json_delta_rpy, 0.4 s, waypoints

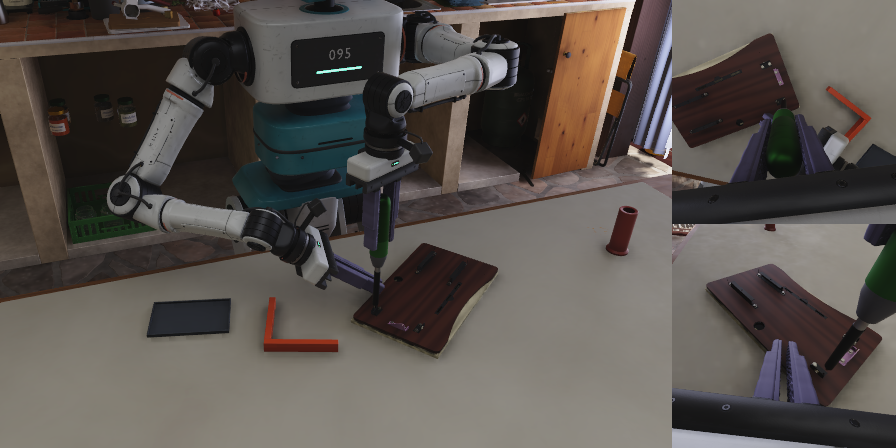R 413 -37 39, 21 80 -56, 97 -26 0, 8. L 465 -65 186, 0 0 -100, 34 -94 0, 32. Base. Camera 1269 -531 774, -77 37 -52, 42 91 2

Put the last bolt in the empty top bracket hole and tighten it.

{"right": {"position": {"x": -1.2, "y": 5.9, "z": -7.7}, "rotation": {"roll": -1.1, "pitch": 0.1, "yaw": 0.0}, "grip": 0.07}, "left": {"position": {"x": 0.2, "y": 0.8, "z": -3.5}, "rotation": {"roll": 0.0, "pitch": 0.0, "yaw": 0.1}, "grip": 0.00}, "base": {"forward": 0.0, "left": 0.1, "turn_left": 0.0}}
